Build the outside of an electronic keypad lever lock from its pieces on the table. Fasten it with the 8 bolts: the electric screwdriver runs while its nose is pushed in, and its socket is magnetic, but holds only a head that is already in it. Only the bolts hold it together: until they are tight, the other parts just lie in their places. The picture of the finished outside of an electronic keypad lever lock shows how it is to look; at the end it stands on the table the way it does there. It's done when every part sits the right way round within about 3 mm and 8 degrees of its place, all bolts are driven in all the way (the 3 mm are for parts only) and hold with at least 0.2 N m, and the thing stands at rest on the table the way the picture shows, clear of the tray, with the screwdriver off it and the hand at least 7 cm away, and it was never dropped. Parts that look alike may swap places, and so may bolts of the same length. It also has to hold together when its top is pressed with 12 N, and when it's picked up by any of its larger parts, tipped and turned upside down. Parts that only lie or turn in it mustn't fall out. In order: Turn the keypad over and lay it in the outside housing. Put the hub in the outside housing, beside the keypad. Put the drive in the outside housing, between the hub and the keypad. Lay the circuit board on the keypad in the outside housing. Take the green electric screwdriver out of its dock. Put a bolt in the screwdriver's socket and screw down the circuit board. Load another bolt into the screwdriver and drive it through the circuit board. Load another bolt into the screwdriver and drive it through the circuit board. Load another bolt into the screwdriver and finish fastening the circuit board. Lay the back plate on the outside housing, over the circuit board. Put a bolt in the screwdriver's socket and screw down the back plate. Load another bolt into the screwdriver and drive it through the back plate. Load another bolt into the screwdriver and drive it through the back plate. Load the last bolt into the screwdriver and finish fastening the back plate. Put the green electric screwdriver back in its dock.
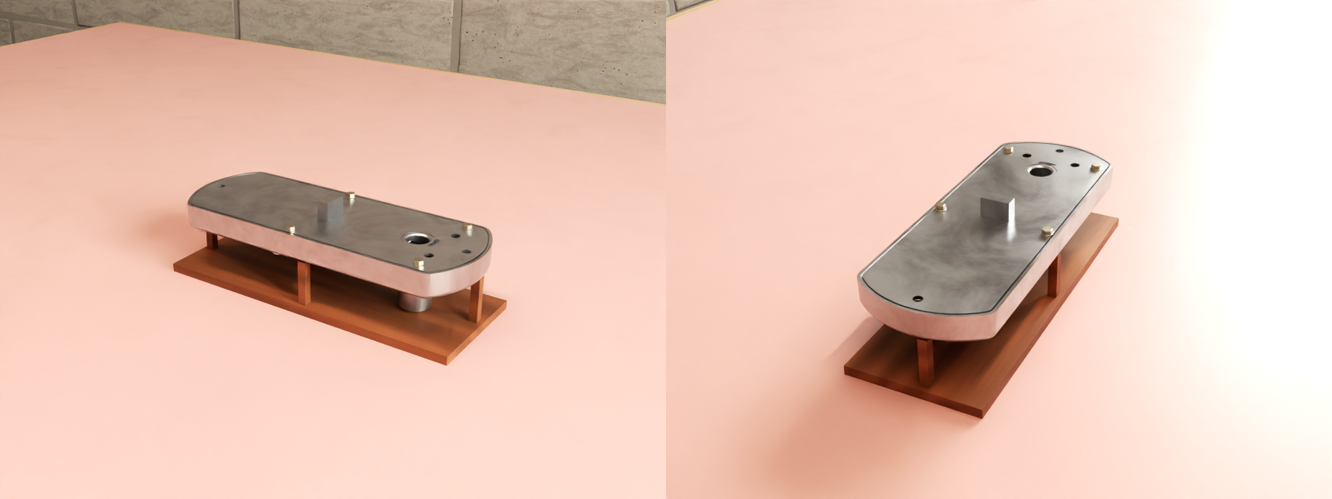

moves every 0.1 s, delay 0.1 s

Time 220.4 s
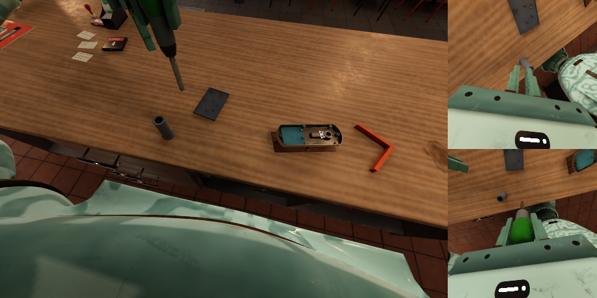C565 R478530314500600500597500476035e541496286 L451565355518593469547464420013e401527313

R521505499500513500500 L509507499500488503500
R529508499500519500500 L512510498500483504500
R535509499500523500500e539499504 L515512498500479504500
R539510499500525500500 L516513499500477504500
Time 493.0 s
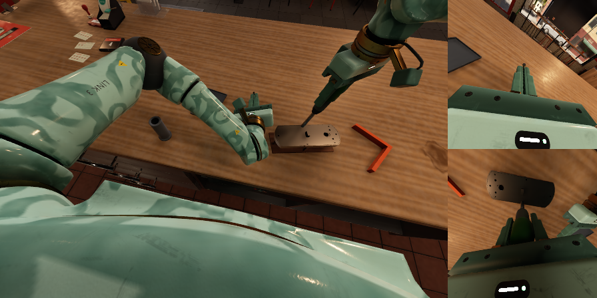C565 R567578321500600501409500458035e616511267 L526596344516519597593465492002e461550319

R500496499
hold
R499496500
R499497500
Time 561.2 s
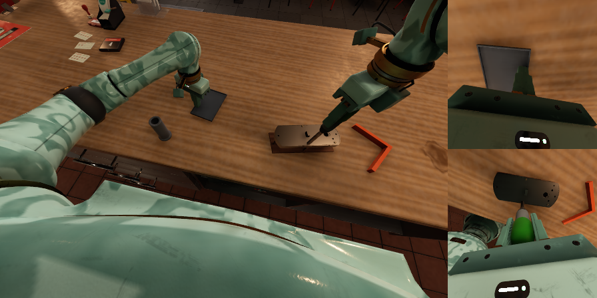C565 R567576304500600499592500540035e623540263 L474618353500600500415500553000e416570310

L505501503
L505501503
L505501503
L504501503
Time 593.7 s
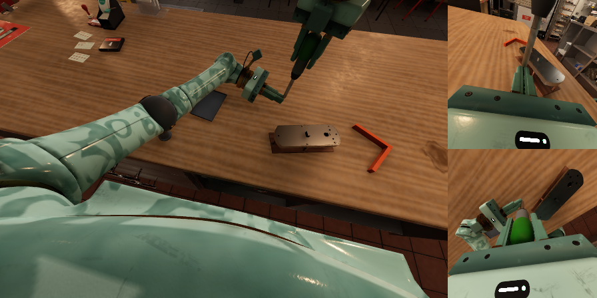C565 R550565341500600500570500429035e596517285 L550598341587520455454499411001e459576309

R500499499500539500500
R499499499500532500500
R499499499500520500500 L500499500
R499499500500497500500
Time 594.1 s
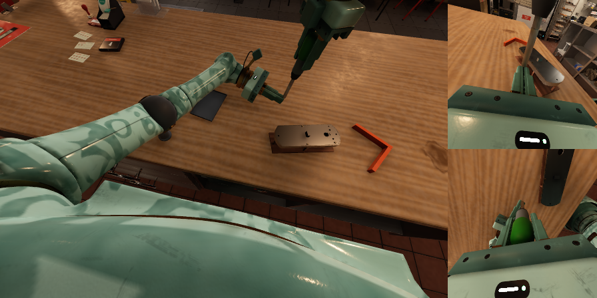C565 R550565341499600500521500402035e595512284 L550598341587520455454499411001e459576309

R500499499500475500500
R500500499500464500500
R500500499500461500500
R500500500500463500500
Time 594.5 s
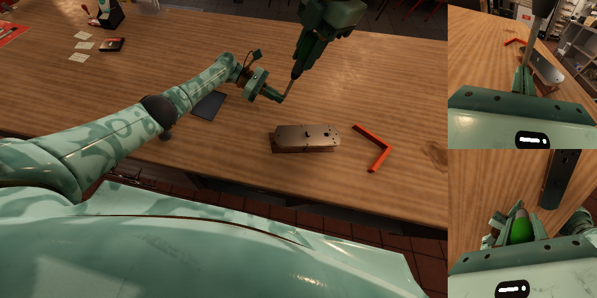C565 R550565341500600500546500411035e596515285 L550598341587520455454499411001e459576309

R499500499500468500500
R499500499500481500500
R500500499500493500500
hold
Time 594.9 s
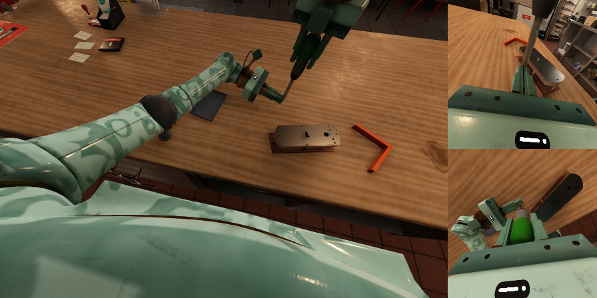C565 R550565341500600500580500441035e596519286 L550598341587520455454499411001e459576309

hold
L500498499500500499500
hold
hold
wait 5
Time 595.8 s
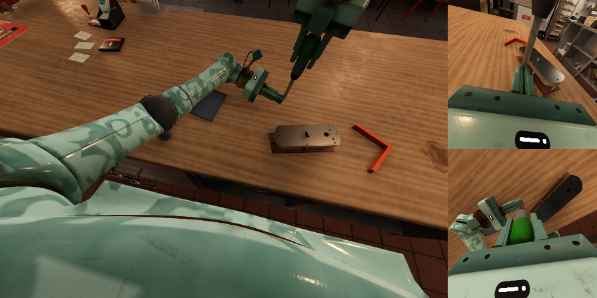C565 R550565341500600500581500442035e596519286 L550598341587520455454500411002e459576309

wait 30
L499499499500500500514
R499499499 L499499499500500500508
hold
R500497500 L500500499
R500496500
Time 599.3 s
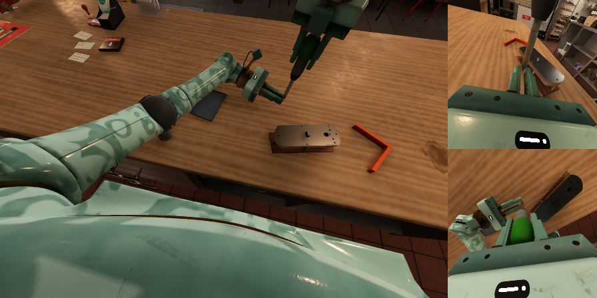C565 R550565341500600500581500441035e596519286 L550598341587520455454500411009e458576309

R500495499
R500493499
R500490499
R499490499
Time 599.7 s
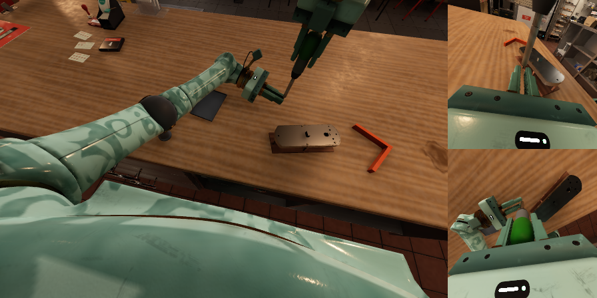C565 R550564341500600500581500441035e596518286 L550598341587520455454499411009e459576309

R500491499
R500494500
hold
hold
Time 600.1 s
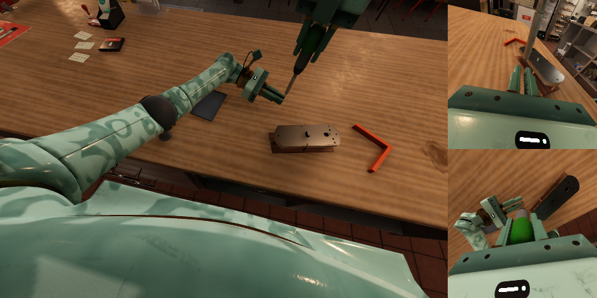C565 R550561341500600500581500441035e595516286 L550598341587520455454499411009e459576309

hold
hold
hold
R500498499
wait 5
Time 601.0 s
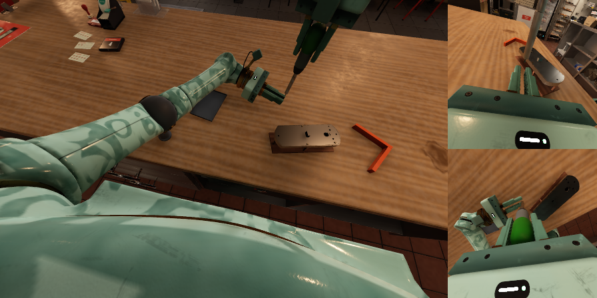C565 R550560341500600500581500441035e595516286 L550598341587520455454499411009e459576309

hold
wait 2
R503498497
R507497495500502500500
R512496492500508500500
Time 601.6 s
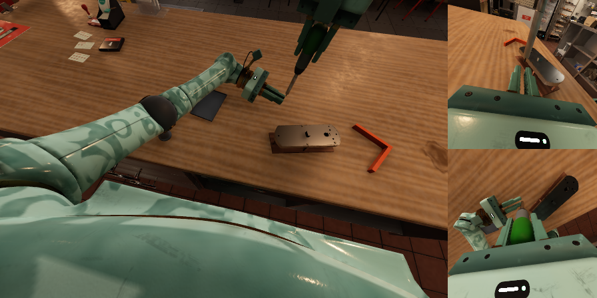C565 R551560341500600500581500441035e596516285 L550598341587520455454499411009e459576309

R517497490500515500500
R521500489500526500500
R523504488500535500500
R522505487500539500500
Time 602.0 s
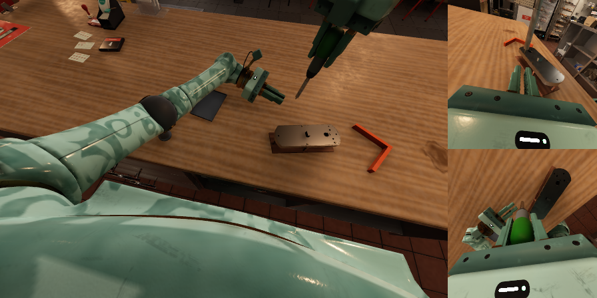C565 R558560337500600500564500423035e602514281 L550598341587520455454499411009e459576309

R522505487499540500500e516489483
R522505488499541500500 Le503499499
R521505488500541500500
R521504487500541500500
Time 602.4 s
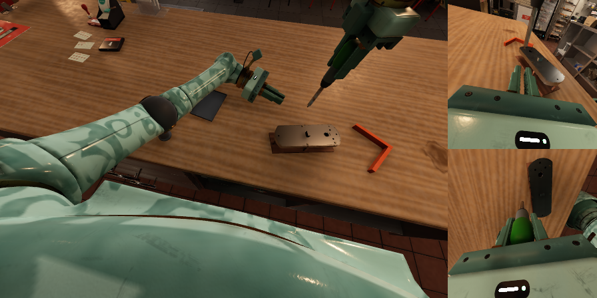C565 R569564331500600500499500400035e610511273 L550598341587520455454500411009e459577308

R522505487500541500500
R522505489500542500500
R522505488499541500500
R521505488499539500500
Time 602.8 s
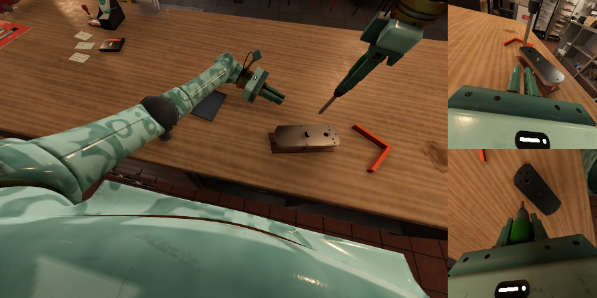C565 R578567327500600501446500416035e616508265 L550599341587520455454499411009e459576308

R520506489500535500500
R517508491500526500500
R513509492500515500500
R509508494500507499500
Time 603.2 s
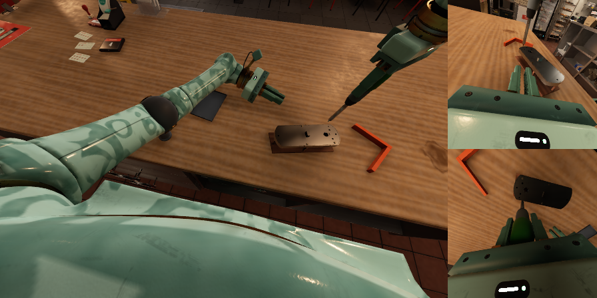C565 R587571322499600500410499456035e621507258 L550598341587520455454499411009e459576308

R505506496
R502504498
R500501499500500500500
hold
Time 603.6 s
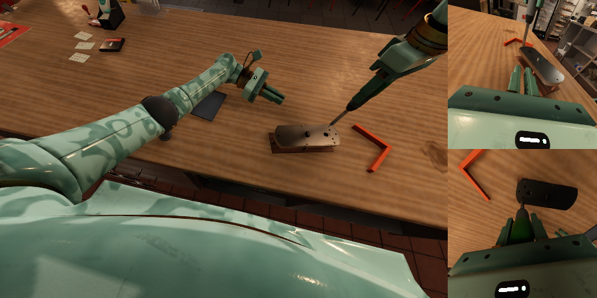C565 R589574320500600500409500459035e622509257 L550598341587520455454499411009e459576308

hold
hold
hold
hold
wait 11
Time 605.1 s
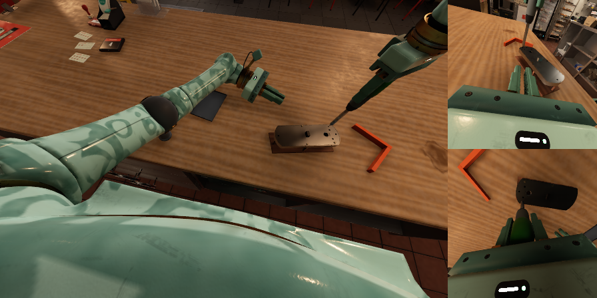C565 R589574320500600500409500459035e622509257 L550598341587520455454499411009e459576308

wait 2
R500500500
hold
R500500500
R500500500
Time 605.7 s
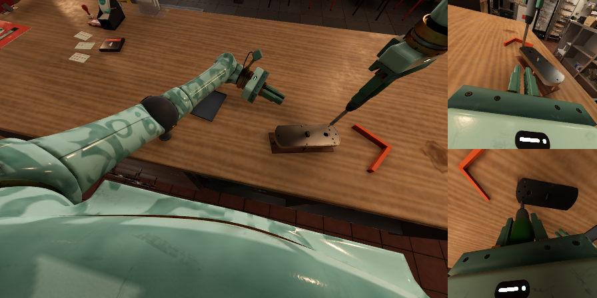C565 R590574321500600500409500459035e622509257 L550598341587520455454499411009e459576308

R500501500
hold
R500500499
R500500499
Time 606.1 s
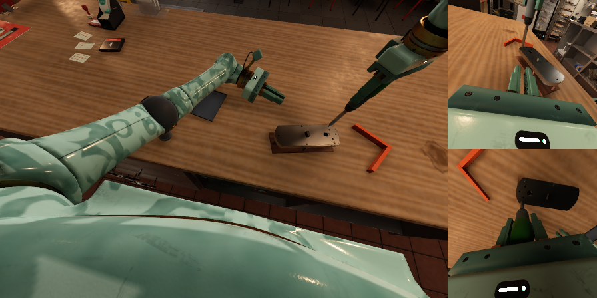C565 R590575321500600500409500459035e622510257 L550598341587520455454499411009e459576308

R500501499
R500501499
hold
hold
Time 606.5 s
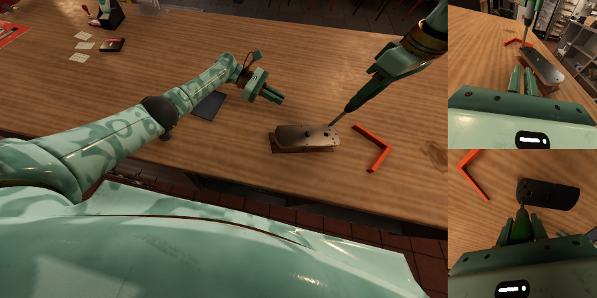C565 R590576321500600500409500459035e623510257 L550598341587520455454499411009e459576308

R499499499
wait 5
R500499500
R499500499
R499501499
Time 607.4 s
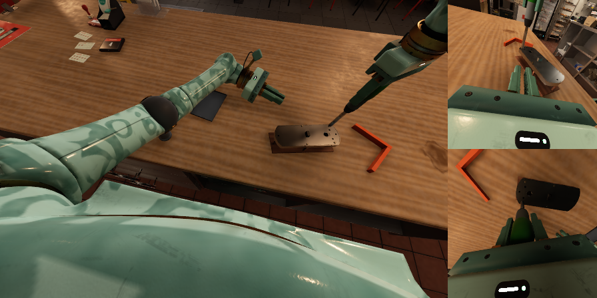C565 R590576321500600500409500459035e623510257 L550598341587520455454499411009e459576308

R499500499
R499500499
R500500500
R502500500
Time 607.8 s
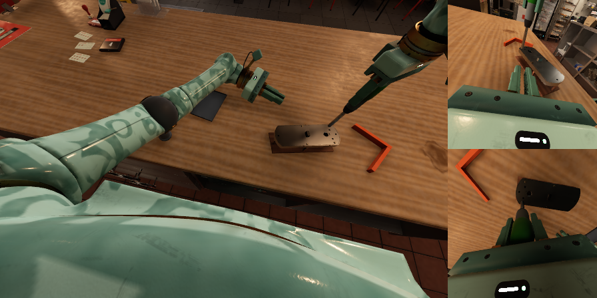C565 R589577321500600500409501460035e623511257 L550598341587520455454500411009e459576309

R503499500
hold
R500499499
R499500498
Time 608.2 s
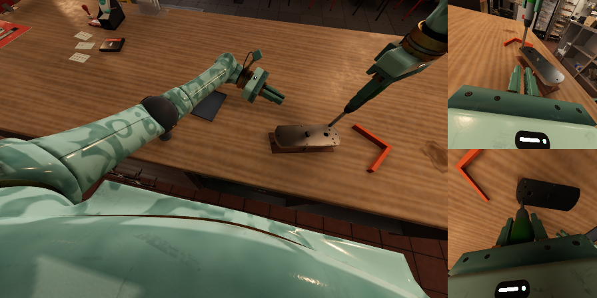C565 R590577321499600500409499459035e623511257 L550598341587520455454499411009e459576308

R499499499
R499499500
R499499501
R499499501
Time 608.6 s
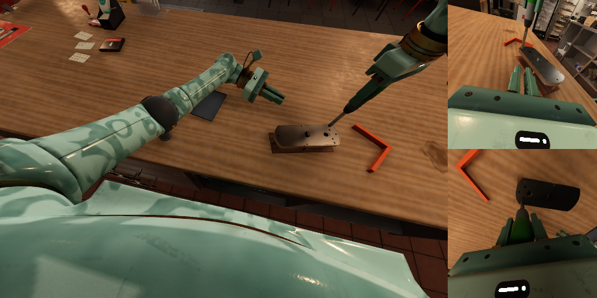C565 R590577321500600500409500460035e623511257 L550598341587520455454499411009e459576308

R500499500
R500499499
hold
hold
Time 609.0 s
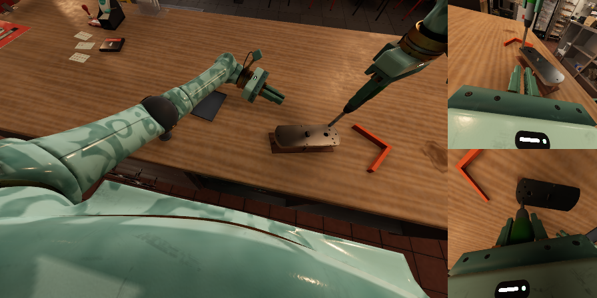C565 R590577321500600500409500459035e623511257 L550598341587520455454500411009e459576308

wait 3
R500501499
hold
R500502500
hold
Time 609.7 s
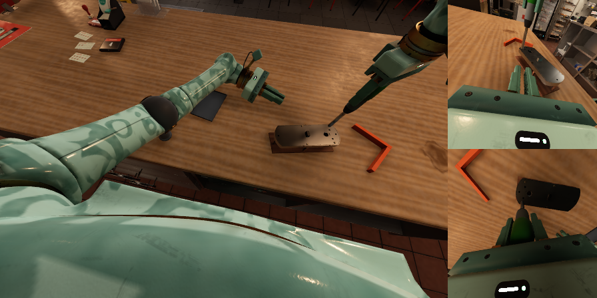C565 R590577321500600500409500460035e623511257 L550598341587520455454500411009e459576309

hold
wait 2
R500502499 L499499501
L497499502
L493499503
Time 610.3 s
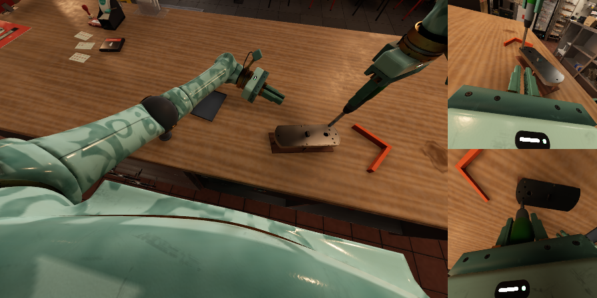C565 R590577321500600500409500459035e623511257 L550598341587520455454500411009e459576309

R500503500 L487498505
L481496507501501500500
L473494507504502501500
L467490507507504502500
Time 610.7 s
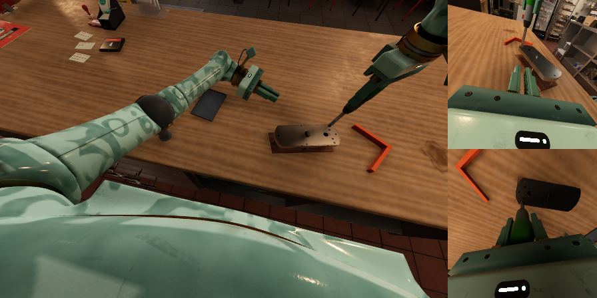C565 R590577321500600500409500459035e623511258 L546598343587520455454500411009e456576310

L462487506511506502500
L460484504514508503500
L459482503517509504500
R501503499 L459480504520510504505
